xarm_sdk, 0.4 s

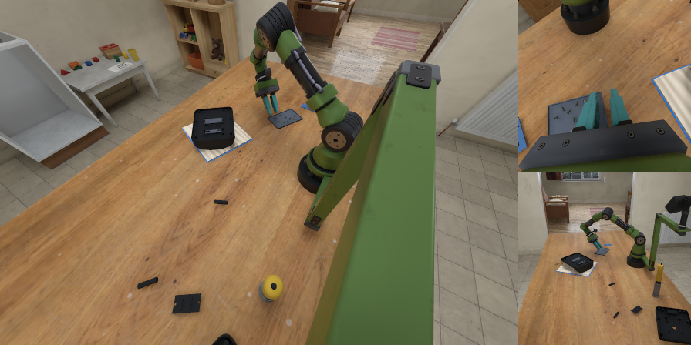R 292 -174 80, -55 39 -74, 58 81 0, 23. Camera 16 436 537, 29 -51 -81, -87 -49 0
arm.set_servo_cartesian([292.3, -173.5, 79.5, -179.9, -42.6, 144.5])
arm.set_gripper_position(205)

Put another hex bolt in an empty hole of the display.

arm.set_servo_cartesian([248.6, -220.3, 54.6, -179.4, -58.5, 144.5])
